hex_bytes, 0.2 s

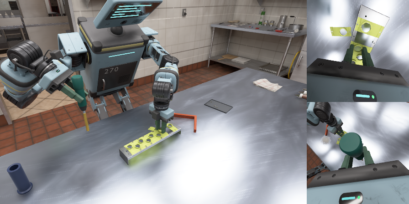R -248 298 562, 72 69 -5, -6 0 -100, 29. L 35 543 695, 0 100 0, 71 1 -71, 26. Base. Camera 601, 0 49 87, 100 0 0

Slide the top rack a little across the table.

800800800800800800FFF7F5844800802800840D13800800800
